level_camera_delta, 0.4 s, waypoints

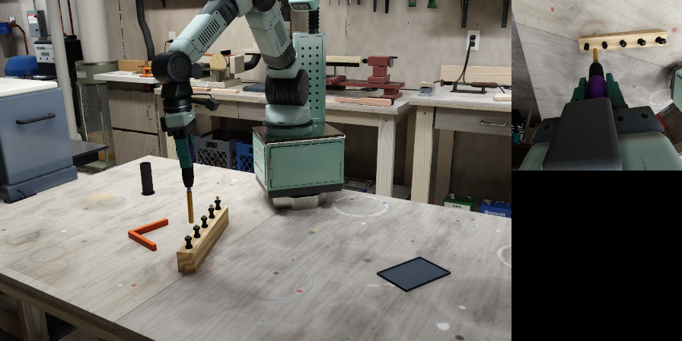R -176 350 1179, 10 100 -1, 11 0 99, 35. Camera 627, -1 31 95, 100 3 0

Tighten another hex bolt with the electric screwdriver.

R526498601500500500465
